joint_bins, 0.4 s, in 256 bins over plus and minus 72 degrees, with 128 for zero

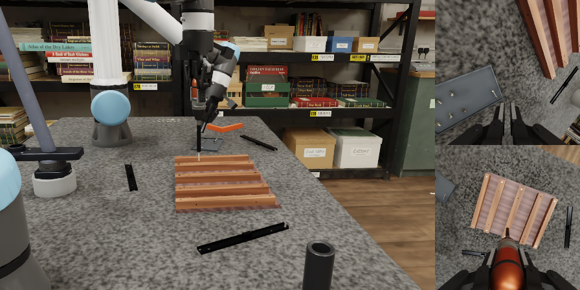R joints 40 5 100 105 90 19, 368 16 247, 0 0 -100, 36 -93 0, 34. L joints -13 0 128 103 80 130, 395 316 89, -36 -28 -89, -47 -77 43, 8. Camera 337 -841 379, 9 95 -30, 100 -9 1

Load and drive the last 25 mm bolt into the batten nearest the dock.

121 109 149 130 128 146 74 135 126 137 147 140 175 27
